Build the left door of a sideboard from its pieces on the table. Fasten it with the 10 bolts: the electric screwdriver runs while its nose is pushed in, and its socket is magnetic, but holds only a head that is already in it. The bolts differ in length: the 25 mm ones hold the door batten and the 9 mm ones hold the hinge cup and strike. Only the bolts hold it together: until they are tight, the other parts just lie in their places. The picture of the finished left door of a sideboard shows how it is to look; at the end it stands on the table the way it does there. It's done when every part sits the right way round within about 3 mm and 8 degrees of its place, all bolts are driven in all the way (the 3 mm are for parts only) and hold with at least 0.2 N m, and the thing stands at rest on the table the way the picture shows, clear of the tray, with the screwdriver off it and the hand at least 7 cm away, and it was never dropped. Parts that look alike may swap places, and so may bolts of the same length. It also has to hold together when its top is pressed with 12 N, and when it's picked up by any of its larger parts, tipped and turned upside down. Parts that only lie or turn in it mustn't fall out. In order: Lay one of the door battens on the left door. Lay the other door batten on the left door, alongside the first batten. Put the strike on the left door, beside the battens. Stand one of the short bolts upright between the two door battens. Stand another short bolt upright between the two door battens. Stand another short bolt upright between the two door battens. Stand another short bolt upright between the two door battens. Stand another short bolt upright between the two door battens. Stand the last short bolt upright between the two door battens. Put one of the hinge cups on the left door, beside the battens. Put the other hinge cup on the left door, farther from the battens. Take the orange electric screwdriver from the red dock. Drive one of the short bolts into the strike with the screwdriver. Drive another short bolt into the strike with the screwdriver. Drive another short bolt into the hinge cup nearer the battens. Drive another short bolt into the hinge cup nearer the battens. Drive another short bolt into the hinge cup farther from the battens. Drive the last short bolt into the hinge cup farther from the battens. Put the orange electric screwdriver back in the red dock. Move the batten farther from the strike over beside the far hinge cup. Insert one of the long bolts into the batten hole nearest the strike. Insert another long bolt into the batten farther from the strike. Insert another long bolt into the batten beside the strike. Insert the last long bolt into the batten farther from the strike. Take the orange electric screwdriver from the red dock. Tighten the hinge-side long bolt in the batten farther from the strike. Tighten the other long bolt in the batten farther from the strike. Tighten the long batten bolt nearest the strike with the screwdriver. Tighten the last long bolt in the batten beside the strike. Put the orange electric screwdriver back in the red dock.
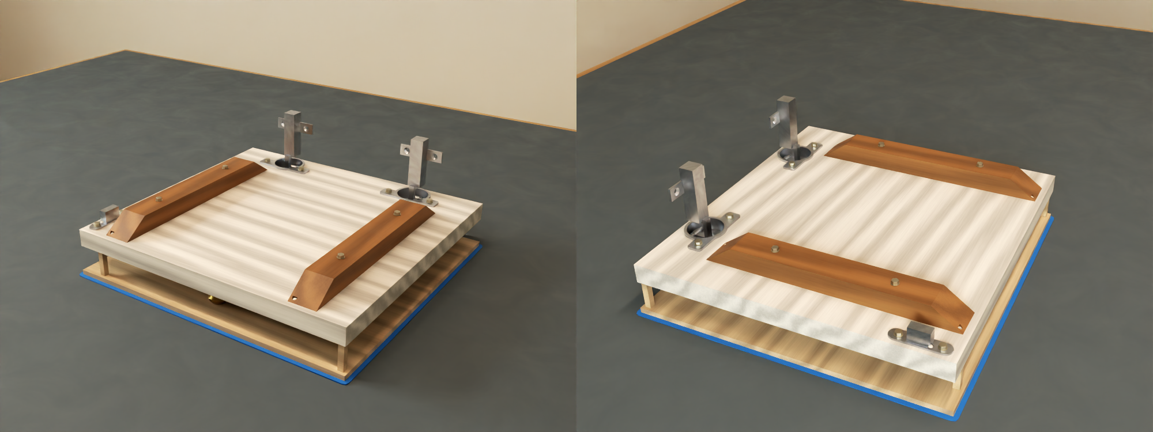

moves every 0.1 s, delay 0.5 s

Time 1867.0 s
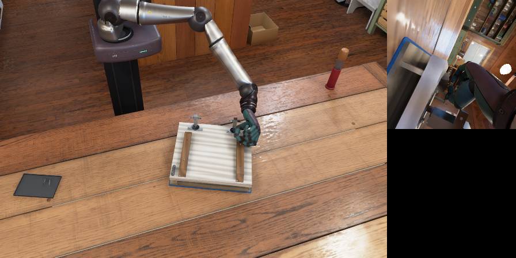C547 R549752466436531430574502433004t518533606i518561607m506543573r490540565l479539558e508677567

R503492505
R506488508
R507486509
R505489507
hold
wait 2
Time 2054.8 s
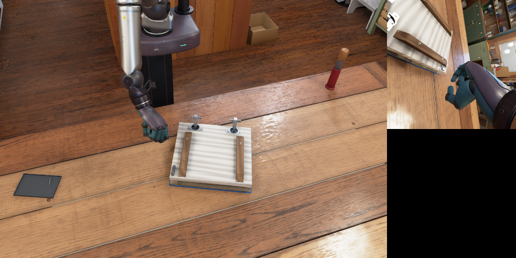C547 R463735451477593471584504446004t518534606i518561608m506544574r490541566l478539559e450609524

R468505490503524498500
R468506491502524498500i500499500
R467507492502524498500t500501499i500498499e499509492
R467506491502523499500t500504498i501496498m500500498r500500498l501500499e513510488
R467506491501523499500t500500501i500500501m500499500r500499500l500500501
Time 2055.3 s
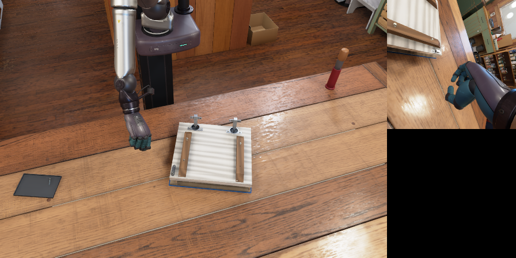C547 R450738447471595486564508423004t518534606i518561608m506544574r490541566l478539559e447612521

R469505491501523498500i500501501m500500501
R468505492500524498500m500500501r500500501l500500501
R468505493500524498500
R467505493499524499500
R467506493499524499500
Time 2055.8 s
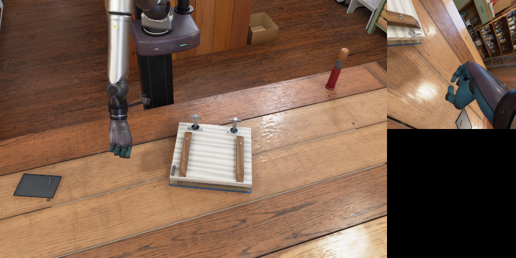C547 R435742443472596501530510405000t518536605i519558607m506544573r490541565l479539559e449616517

R467506493499524499500
R468506493498524498500
R468506493497524498500
R468507493497524498500
R468508494497524499500
